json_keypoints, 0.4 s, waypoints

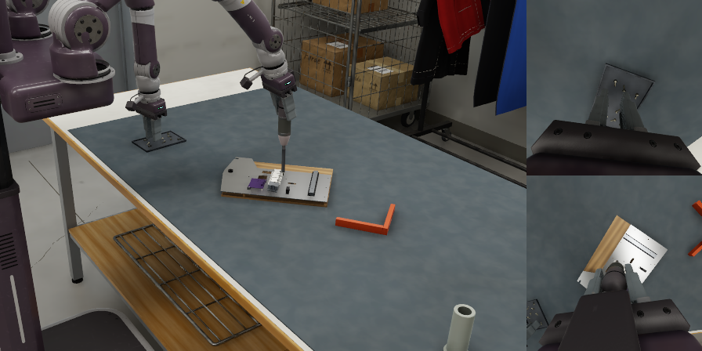R 614 -206 210, 30 -2 -95, -4 -100 0, 39. L 414 211 37, 4 1 -100, -22 98 0, 24. Base. Camera -422 -1491 845, 54 71 -45, 81 -59 2
{"right": {"points": [577.2, -204.1, 324.2, 614.8, -176.8, 209.7, 612.2, -235.4, 209.9]}, "left": {"points": [408.5, 209.5, 157.1, 409.1, 232.3, 37.3, 418.6, 189.6, 37.2]}, "base": [0.0, 0.0, 0.000]}

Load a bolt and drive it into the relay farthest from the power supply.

{"right": {"points": [576.8, -204.6, 323.2, 613.4, -181.8, 208.6, 611.2, -230.7, 208.6]}, "left": {"points": [408.3, 209.7, 157.2, 409.0, 232.5, 37.4, 418.4, 189.8, 37.3]}, "base": [0.0, 0.2, 0.000]}
